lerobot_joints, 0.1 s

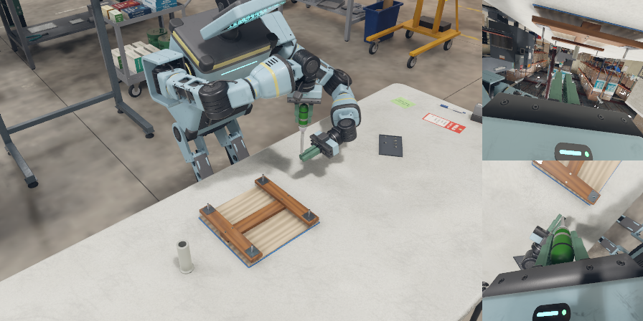R joints 124 7 -81 83 -83 101 -55, 481 27 305, 0 0 -100, -73 -68 0, 31. L joints 73 38 -65 89 136 -52 94, 482 37 135, -12 -97 -21, 99 -12 0, 5. Torso joints 422. Base. Camera 1406 -919 1122, -65 47 -60, 61 79 -4
{"right_j1.pos": 123.6, "right_j2.pos": 6.5, "right_j3.pos": -80.7, "right_j4.pos": 83.1, "right_j5.pos": -82.7, "right_j6.pos": 101.3, "right_j7.pos": -55.0, "right_grip.pos": 29, "left_j1.pos": 72.5, "left_j2.pos": 38.3, "left_j3.pos": -65.1, "left_j4.pos": 89.4, "left_j5.pos": 136.0, "left_j6.pos": -52.0, "left_j7.pos": 94.0, "left_grip.pos": 5, "t1.pos": 422.0, "forward.pos": 0.0, "left.pos": 0.0, "turn_left.pos": 0.0}

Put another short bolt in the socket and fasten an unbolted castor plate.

{"right_j1.pos": 123.7, "right_j2.pos": 6.7, "right_j3.pos": -80.6, "right_j4.pos": 83.1, "right_j5.pos": -82.6, "right_j6.pos": 101.4, "right_j7.pos": -55.4, "right_grip.pos": 0, "left_j1.pos": 72.5, "left_j2.pos": 38.5, "left_j3.pos": -64.9, "left_j4.pos": 89.4, "left_j5.pos": 136.2, "left_j6.pos": -52.3, "left_j7.pos": 93.9, "left_grip.pos": 7, "t1.pos": 422.1, "forward.pos": 0.0, "left.pos": 0.0, "turn_left.pos": 0.0}
